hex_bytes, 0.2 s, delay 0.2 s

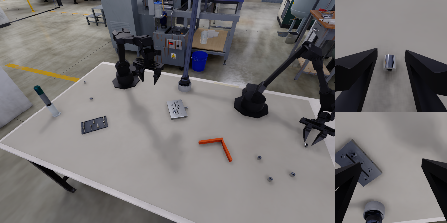R -108 480 708, -4 100 1, -92 -4 39, 66. L 708 705 469, -51 61 -60, -76 0 65, 30. Camera 738, -1 71 71, 100 2 0

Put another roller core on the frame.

8008008008008008000007BC8008328008008008A4
